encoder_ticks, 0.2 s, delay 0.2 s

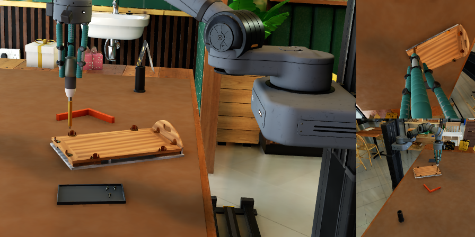R joints -4 39 56 42 -28 97 -19, 627 -279 208, 3 0 -100, -72 -69 -2, 37. Torso joints 752. Base. Camera 337 1227 528, -1 -96 -28, -100 -1 6
2007,2495,2687,2523,1725,3150,1833,37,752,0,0,2048

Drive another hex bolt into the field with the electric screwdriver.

1957,2554,2705,2517,1732,3132,1830,20,756,0,0,2048
